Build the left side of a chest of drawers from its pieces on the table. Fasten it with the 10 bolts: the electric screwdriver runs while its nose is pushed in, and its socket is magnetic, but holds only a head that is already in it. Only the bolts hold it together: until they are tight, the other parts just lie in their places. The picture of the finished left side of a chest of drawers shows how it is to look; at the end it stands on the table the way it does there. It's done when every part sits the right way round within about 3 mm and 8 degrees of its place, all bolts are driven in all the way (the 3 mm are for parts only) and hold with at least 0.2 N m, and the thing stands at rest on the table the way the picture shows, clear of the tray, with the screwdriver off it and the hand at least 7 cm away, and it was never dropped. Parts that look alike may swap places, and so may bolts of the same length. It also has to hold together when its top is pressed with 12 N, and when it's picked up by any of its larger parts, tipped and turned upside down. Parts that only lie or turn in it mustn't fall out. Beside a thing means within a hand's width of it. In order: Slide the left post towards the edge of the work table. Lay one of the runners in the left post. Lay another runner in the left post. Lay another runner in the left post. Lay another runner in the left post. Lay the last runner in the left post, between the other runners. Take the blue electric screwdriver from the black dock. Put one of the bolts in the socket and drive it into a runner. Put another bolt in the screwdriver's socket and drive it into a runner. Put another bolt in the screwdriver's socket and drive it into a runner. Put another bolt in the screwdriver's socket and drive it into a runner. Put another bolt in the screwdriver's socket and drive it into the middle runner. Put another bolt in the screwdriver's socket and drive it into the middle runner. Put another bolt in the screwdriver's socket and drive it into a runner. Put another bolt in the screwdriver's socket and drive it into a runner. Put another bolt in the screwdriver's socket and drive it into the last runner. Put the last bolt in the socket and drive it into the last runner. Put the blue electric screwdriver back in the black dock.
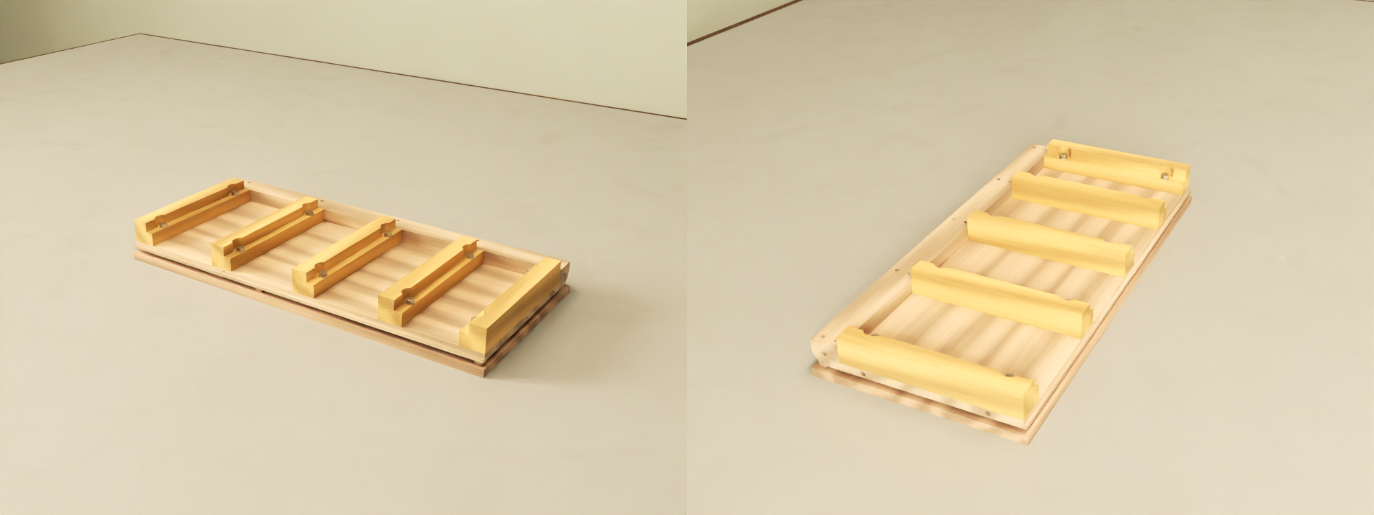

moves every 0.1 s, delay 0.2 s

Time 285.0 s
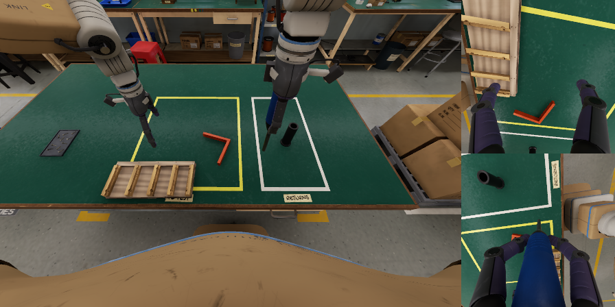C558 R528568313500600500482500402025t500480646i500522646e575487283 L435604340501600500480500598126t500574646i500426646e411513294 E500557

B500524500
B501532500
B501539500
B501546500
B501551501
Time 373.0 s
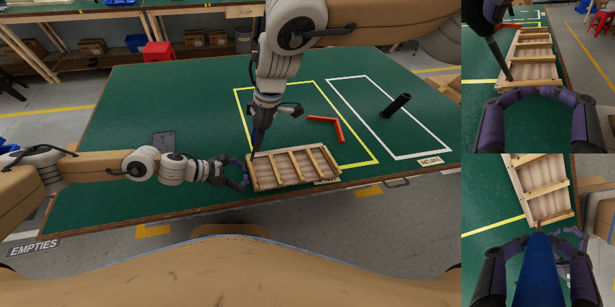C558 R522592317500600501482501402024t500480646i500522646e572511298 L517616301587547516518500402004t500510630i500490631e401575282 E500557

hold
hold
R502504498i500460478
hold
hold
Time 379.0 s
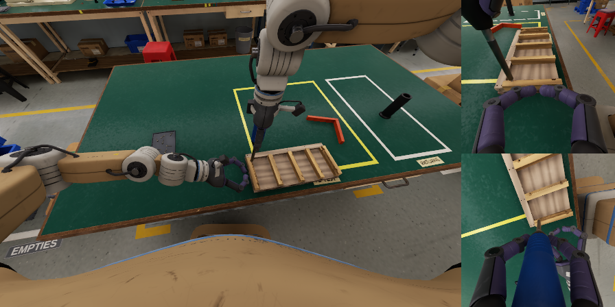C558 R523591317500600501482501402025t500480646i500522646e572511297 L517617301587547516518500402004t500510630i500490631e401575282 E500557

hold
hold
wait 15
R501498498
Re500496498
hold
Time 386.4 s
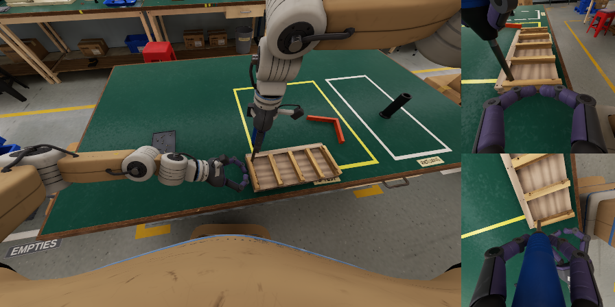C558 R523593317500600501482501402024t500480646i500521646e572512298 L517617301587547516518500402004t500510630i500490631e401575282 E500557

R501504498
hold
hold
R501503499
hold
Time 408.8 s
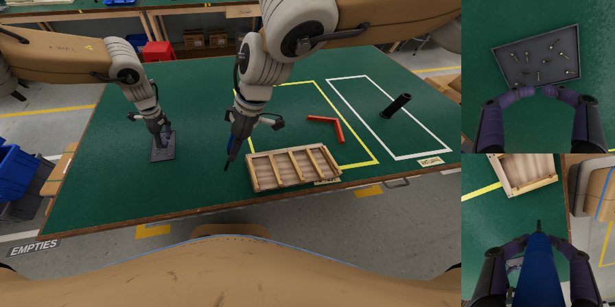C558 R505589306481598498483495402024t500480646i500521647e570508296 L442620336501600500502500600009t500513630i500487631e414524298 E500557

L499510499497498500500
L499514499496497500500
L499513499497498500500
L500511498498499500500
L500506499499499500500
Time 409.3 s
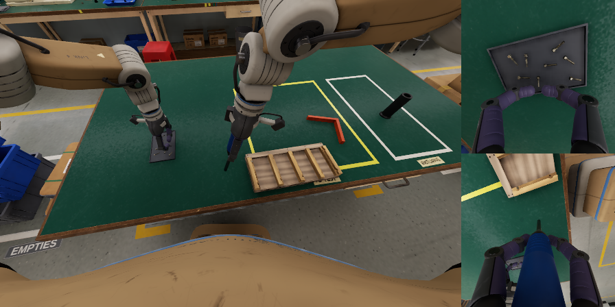C558 R505589306481598498483495402024t500480646i500521647e570508296 L441627336501600494499506600009t500513630i500487631e417529299 E500557

L500503499
hold
hold
hold
hold
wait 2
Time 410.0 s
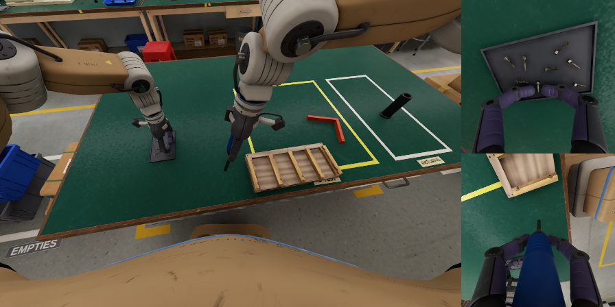C558 R505589306481598498483495402024t500480646i500521647e570508296 L441629336501600493498507600009t500513630i500487631e418531300 E500557

hold
L500499498
L500500498
L501501498
L501502498
L501502498i500501499
L500502498t500498500i500504498
Lt500497499i500506497
hold
Lt500499501
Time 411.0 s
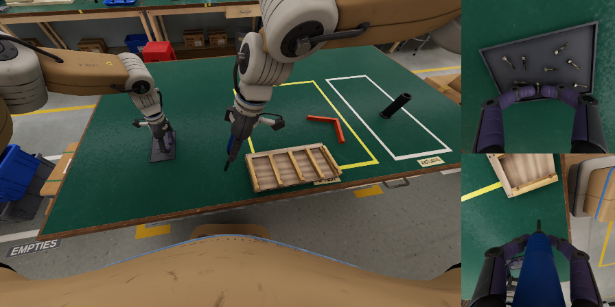C558 R505589306481598498483495402024t500480646i500521647e570508296 L441630337501600493498507600005t500511628i500490630e418532300 E500557

L500498498t500499501i500502499
Li500502500
L501499499t500499501i500502500
L501499499t500499500i500502500
Lt500499500i500503499
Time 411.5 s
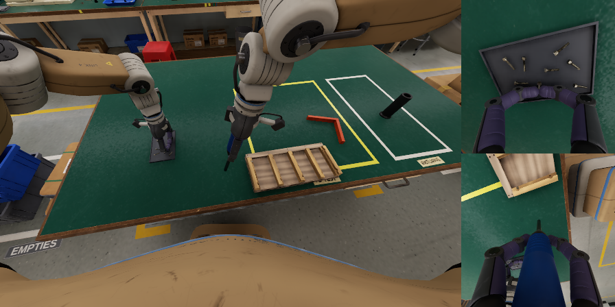C558 R505589306481598498483495402024t500480646i500521647e570508296 L440630337501600493498507600000t500509628i500494628e418532300 E500557

Lt500498500
hold
hold
Li500504498
L501500498
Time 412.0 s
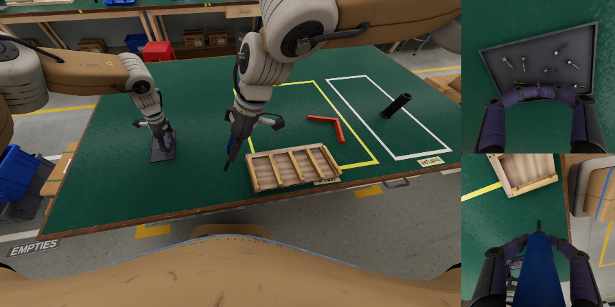C558 R505589306481598498483495402024t500480646i500521647e570508296 L441630337501600493498507600000t500508628i500494629e418532300 E500557

L501501498
L501502498
hold
Lt500499501
hold
hold
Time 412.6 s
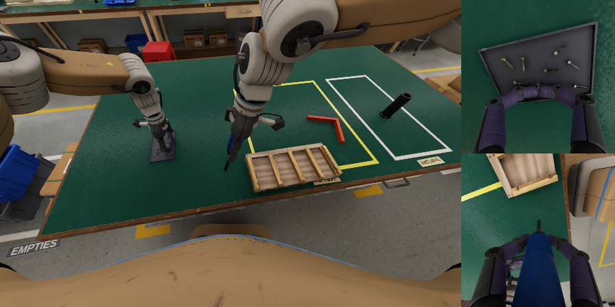C558 R505589306481598498483495402024t500480646i500521647e570508296 L441630337501600493498507600000t500508628i500493629e418532300 E500557

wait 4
L501500497
L500498497
L500496498
L500494498
L501491498502500500500t500498500i500505498
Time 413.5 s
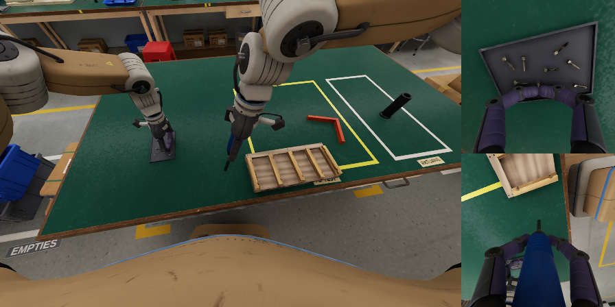C558 R505589306481598498483495402024t500480646i500521647e570508296 L440629337501600493498507600000t500508629i500494629e418531300 E500557

L501489498506500501500t500497499
L500491498506497501500
L501495498503491500500t500497498i500503499
L501498499501484500500
L500499499500503500500
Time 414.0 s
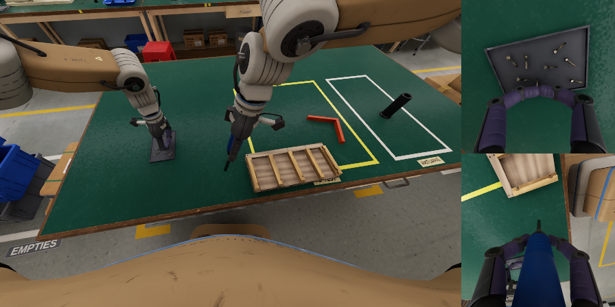C558 R505588306481598498483495402024t500480646i500521647e570508296 L441626337501600499494501600000t500507629i500496629e413529298 E500557

Lt500497499
L501498498
hold
Li500504498
hold
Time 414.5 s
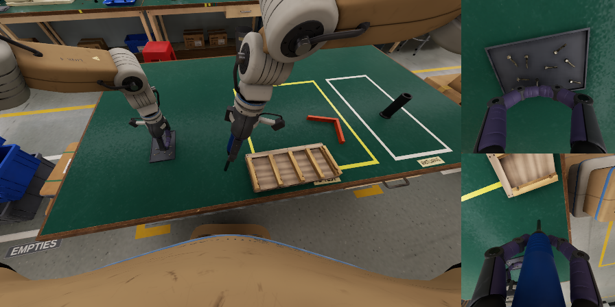C558 R505589306481598498483495402024t500480646i500521647e570508296 L441626336501600500494500600000t500507629i500495629e413529298 E500557

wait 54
Lt500498499i500503499
Lt500497498i500504498
L501497499
L501495499t500499499i500501499
L501493499500501500500t500503500i500496500
L501491499t500505500i500493501
L502490499500501500500t500506500i500493501
L503491499500502501500i500495501
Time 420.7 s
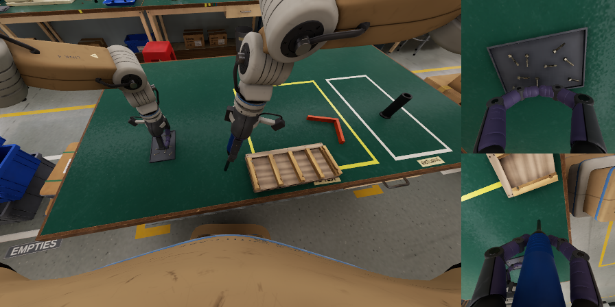C558 R505589306481598498483495402024t500480646i500521647e570508296 L441624337501600499495501600000t500509629i500492629e413527298 E500557

L503492499
L503493498500501500500
L502494498500501500500i500499500
L501496499500501500500
hold
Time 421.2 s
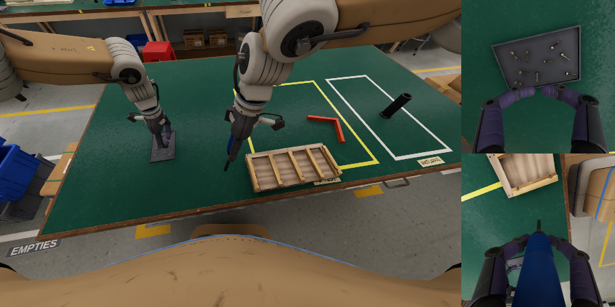C558 R505589306481598498483495402024t500480646i500521647e570508296 L442620337500600500498500600009t500514630i500488630e414525298 E500557

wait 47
L500499498
L500502498499500500500
L499507498497500500500
L498512498496500500500
L498514498496500500500
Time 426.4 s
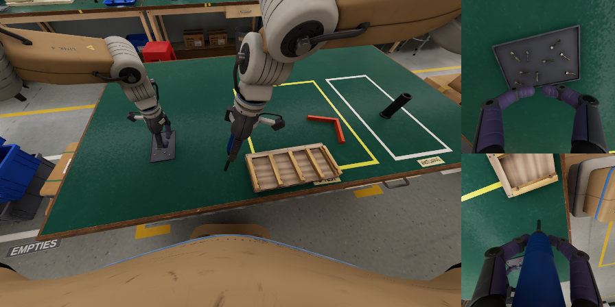C558 R505589306481598498483495402024t500480646i500521647e570508296 L442621337501600498498502600010t500514630i500487630e415526299 E500557

L498513498
L499510499499500500500
L500506499
L501502498
hold
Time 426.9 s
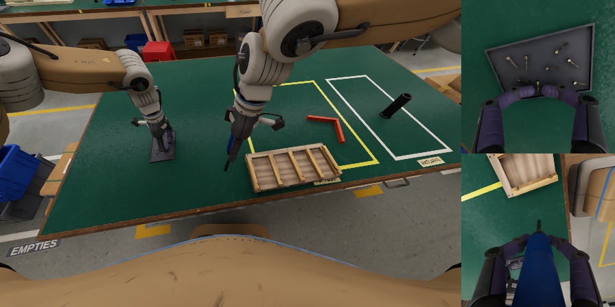C558 R505589306481598498483495402024t500480646i500521647e570508296 L441629336501600493498507600010t500514630i500487630e418531300 E500557

hold
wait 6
L500500499
L500501499
L500502498t500500501
L500502498t500500501i500501500
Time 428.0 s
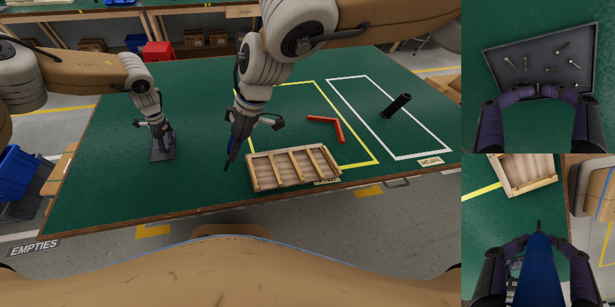C558 R505589306481598498483495402024t500480646i500521647e570508296 L441629336501600493498507600009t500513629i500487630e418532300 E500557

Lt500498500i500504498
Lt500498500i500506498
Li500505498
Lt500499501
Lt500499501i500502499
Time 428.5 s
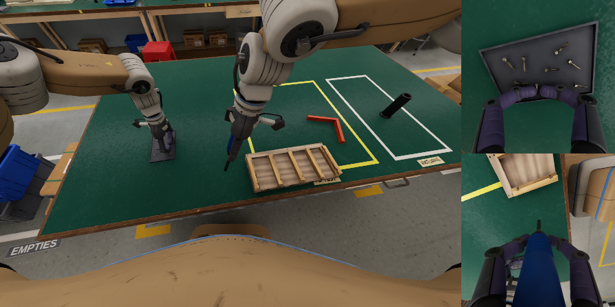C558 R505589306481598498483495402024t500480646i500521647e570508296 L441630337501600493498507600002t500510627i500492629e418532300 E500557

L500498499500500500500t500498501i500502500
Li500502500
Li500502500
L501499498t500498500i500503499
hold
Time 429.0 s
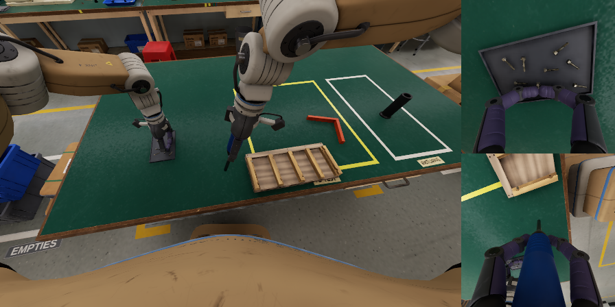C558 R505589306481598498483495402024t500480646i500521647e570508296 L440630337501600493498507600000t500508628i500494629e418532300 E500557

hold
hold
Li500504499
hold
L500500498
L500501498t500497499i500504498
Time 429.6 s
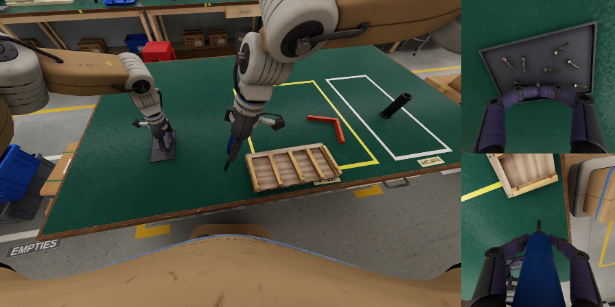C558 R505589306481598498483495402024t500480646i500521647e570508296 L441630337501600493498507600000t500508628i500494629e418532300 E500557

hold
hold
hold
Lt500498500
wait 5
L500499498
L500497498
L501495498
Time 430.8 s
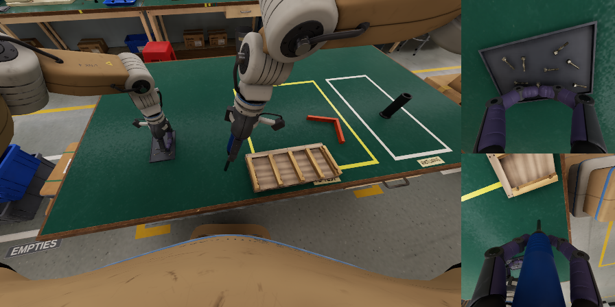C558 R505589306481598498483495402024t500480646i500521647e570508296 L440630337501600493498507600000t500508629i500494629e418532300 E500557

L501492499t500497499
L500491499503500500500i500505497
L500490498507499500500
L501492498506495500500
L501496498502488500500
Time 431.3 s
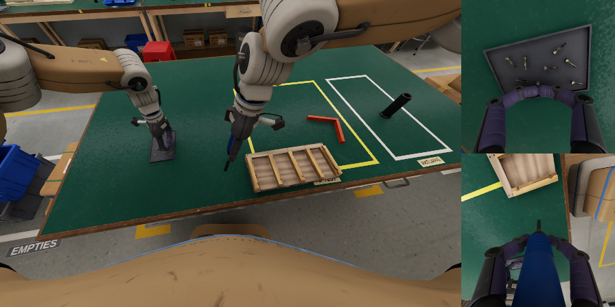C558 R505588306481598498483495402024t500480646i500521647e570508296 L440626337501600498498502600000t500507629i500494630e414529298 E500557

L501499498500481500500
L501499499500475500500
L500498499499471501500
L501498498500471500500
L501499498500472500500
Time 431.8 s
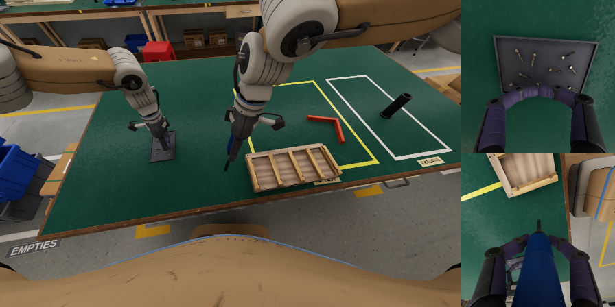C558 R505589306481598498483495402024t500480646i500521647e570508296 L441626337501600500460500592000t500507629i500494630e412531298 E500557

L500499498500471500500
L501498499500471500500
L501499499500472500500
L501499499500472500500e504501501
L500498498500471501500
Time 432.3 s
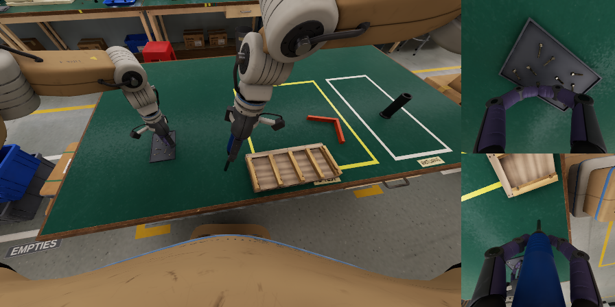C558 R505589306481598498483495402024t500480646i500521647e570508296 L441626336501600500419501558000t500507629i500494630e411534298 E500557

L501498498500476501500
L501499498500483500500
L501498499500491499500e502499501
L500498499500497500500
hold
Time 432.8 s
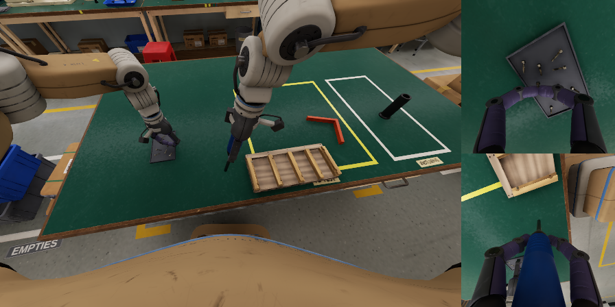C558 R505589306481598498483495402024t500480646i500521647e570508296 L442627336500600500403500524000t500507629i500494630e411535298 E500557

hold
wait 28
L501499498500499500500
L502498497500498500500
R501497499 L503498495500495500500
L505498493500491500500
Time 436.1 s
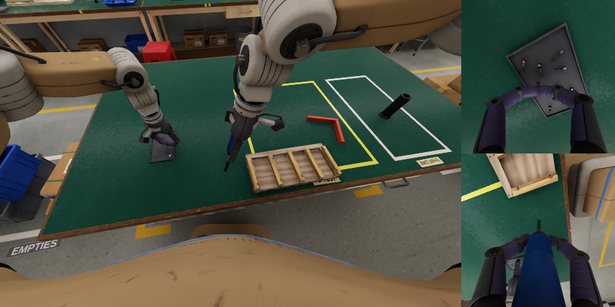C558 R505589306481598498483495402024t500480646i500521647e570508296 L442627336500600500403500523000t500507629i500494630e412535298 E500557

R501497499500500499500 L507498490500488500500e501499500
R501497500 L509498488500485500500
L510498487500483500500e501499501
L510499486500483500500
R501497499 L510497486500482500500e502498500
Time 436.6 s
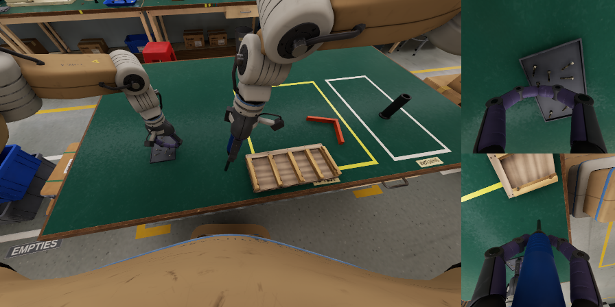C558 R505589307482598498483495402024t500480646i500521647e570508296 L445627332500600500400500502000t500507629i500494630e411534298 E500557

L510497488500482500500
L511499487500482500500e504499501
L510500487500483500500
R501497499 L509497487500483500500e503498501
L510496488500482500500
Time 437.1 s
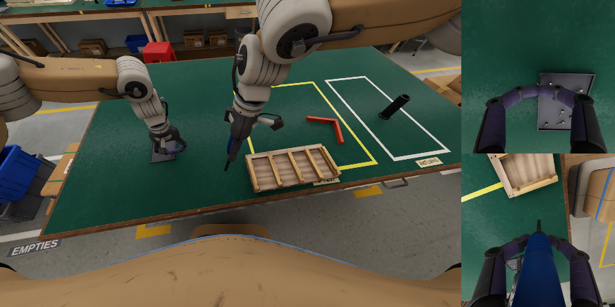C558 R505588307482598498483495402024t500480646i500521647e570507295 L451625325500600501405500469000t500507629i500494630e411532298 E500557

L511499487499482500500e506499502
L510500487499482500500
L510498487500482500500e505498501
L510497487500483500500
L510499487500483500500e506499502
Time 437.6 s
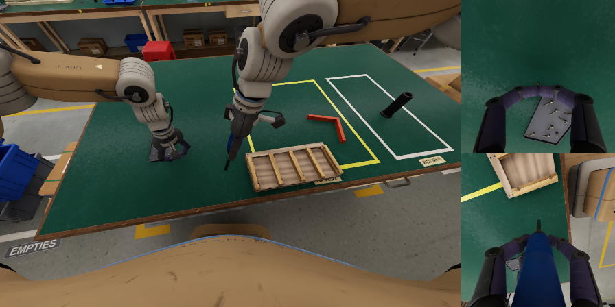C558 R505587307482598498483495402024t500480646i500521647e569506295 L456624319500600500421500439000t500507629i500494630e413531298 E500557

L509500487500482500500
L509497488500482500500
L510497488500482500500
L510499487500483500500
L511498487500483499500
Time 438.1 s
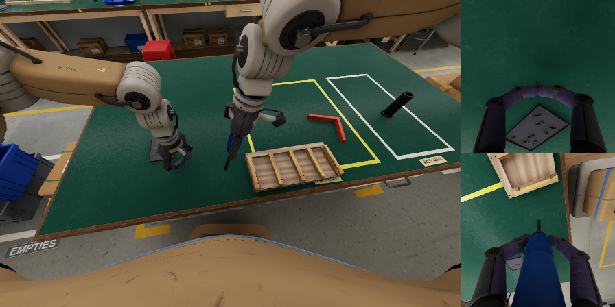C558 R505586307482598498483495402024t500480646i500521647e570506295 L461624313499600500446500416000t500507629i500494630e415531299 E500557

L511497488500483499500
L511498489500485497500
L511499492500488494500
L511500494501491490500
L511500496501493487500
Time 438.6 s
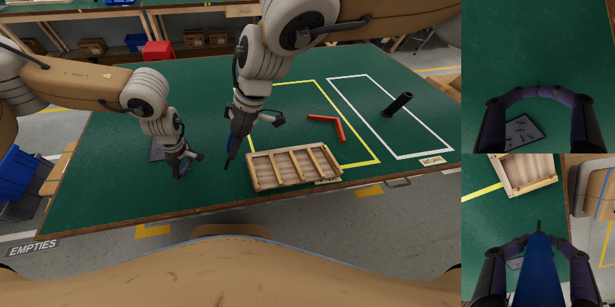C558 R505586307482598498483495402024t500480646i500521647e569506295 L467623308503600501473501404000t500507629i500494630e415534299 E500557

L511500497501494485500
L511500498502495485500
L512499498502496484500
L512499498501496484500
L512500498501496484500
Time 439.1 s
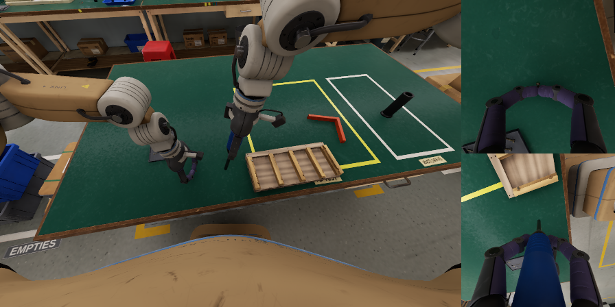C558 R505586307482598498483495402024t500480646i500521647e570506295 L473624306527596504486508401000t500507629i500494630e402541294 E500557

L512500498501496484500
L511500498501496484500
L511500498500496484500
L512500498500496484500
L513500498500496484500
